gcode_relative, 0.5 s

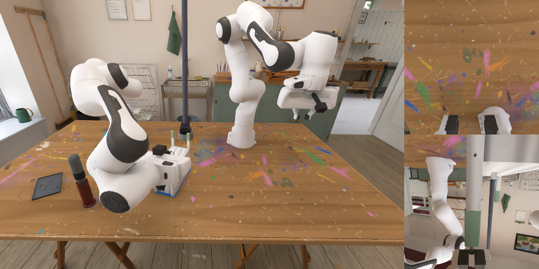R 530 -12 215, -95 28 -14, -27 -96 -3, 6. L 430 491 330, 1 0 -100, 0 -100 0, 27. Camera 1107 109 591, -89 0 -45, -1 100 1

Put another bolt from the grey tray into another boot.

T1 G91 G1 X4.0 Y-2.0 Z-1.7 A4.4 B15.6 C0.7 S0.0
